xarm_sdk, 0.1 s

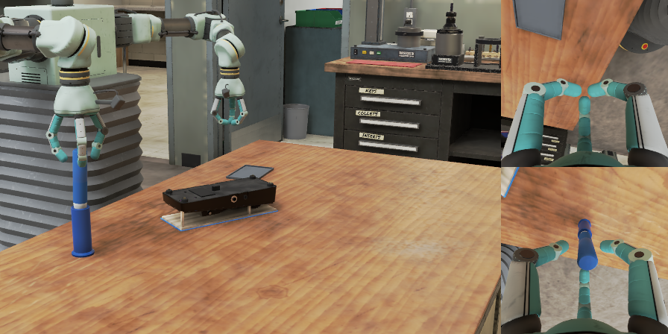R 485 -495 215, 1 0 -100, -24 -97 0, 55, tips 0 -36 146, 31 18 146, -31 18 146. L 377 346 120, 1 0 -100, -64 -77 0, 12, tips 0 14 132, 12 -7 132, -12 -7 133. Base. Camera 1457 -1616 576, -44 86 -26, 89 46 0
right.set_servo_cartesian([484.8, -494.7, 214.6, 179.9, -0.7, -14.1])
right.set_gripper_position(332)
right.move_thumb(0.0, -35.6, 146.3)
right.move_index(30.7, 17.6, 146.3)
right.move_middle(-31.5, 18.0, 146.2)
left.set_servo_cartesian([376.9, 345.6, 119.8, -179.8, -0.2, -39.7])
left.set_gripper_position(72)
left.move_thumb(0.0, 14.1, 132.4)
left.move_index(12.2, -6.8, 132.5)
left.move_middle(-12.1, -6.9, 132.7)
base.move(0.0, 0.0, 0.0)

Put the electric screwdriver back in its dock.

right.set_servo_cartesian([484.4, -494.7, 257.5, 179.8, -0.5, -14.1])
right.set_gripper_position(333)
right.move_thumb(0.0, -35.4, 146.4)
right.move_index(31.3, 17.9, 146.1)
right.move_middle(-31.9, 18.1, 146.3)
left.set_servo_cartesian([376.9, 345.5, 119.8, -179.8, -0.3, -39.7])
left.set_gripper_position(74)
left.move_thumb(0.0, 14.5, 132.1)
left.move_index(12.3, -7.2, 132.1)
left.move_middle(-12.5, -6.6, 132.3)
base.move(0.1, 0.0, 0.0)
